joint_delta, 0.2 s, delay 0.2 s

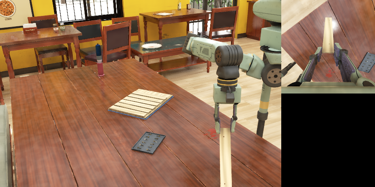R joints 38 108 -75 113 -69 90 20, 628 187 177, 6 10 -99, 85 -52 0, 35. Torso joints 590. Base. Camera 1223 892 690, -35 -85 -39, -92 40 -5

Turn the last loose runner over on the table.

R529472450561476510513490 T501 B500500500
